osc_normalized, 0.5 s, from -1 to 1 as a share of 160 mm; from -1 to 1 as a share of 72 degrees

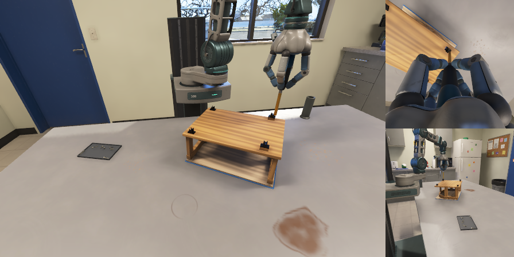R 488 246 272, 1 0 -100, 70 72 0, 19, tips 0 -19 155, 19 0 155, 0 19 156, -19 0 155. Base. Camera 1024 -125 448, -86 10 -51, 14 99 -4

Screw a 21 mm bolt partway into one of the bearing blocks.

[-0.003, -0.005, -0.014, 0.000, 0.000, 0.000, 0.95, 0.000, 0.000, 0.000, 0.000, 0.000, 0.000, 0.000, 0.000, 0.000, 0.000, 0.000, 0.000, 0.000, 0.000, 0.000]
